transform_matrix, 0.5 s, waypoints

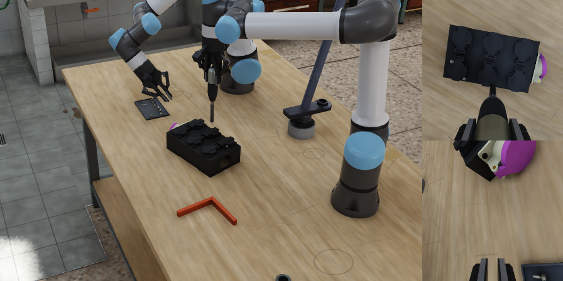R 420 -308 851, -49 47 -74, 80 -10 -59, 10. L 348 -45 1044, 0 2 -100, 48 -88 -1, 34. Camera 1084 1538 1946, -35 -76 -55, -91 41 2
right matrix: 0.354 0.798 -0.488 0.420 0.877 -0.102 0.470 -0.308 0.325 -0.594 -0.736 0.851; gripper: 0.010
left matrix: 0.875 0.484 0.004 0.348 0.484 -0.875 0.016 -0.045 0.012 -0.012 -1.000 1.044; gripper: 0.034

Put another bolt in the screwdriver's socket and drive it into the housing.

right matrix: 0.684 0.657 -0.317 0.439 0.729 -0.619 0.291 -0.349 -0.005 -0.430 -0.903 0.845
left matrix: 0.875 0.484 0.005 0.348 0.484 -0.875 0.017 -0.045 0.012 -0.012 -1.000 1.045; gripper: 0.024
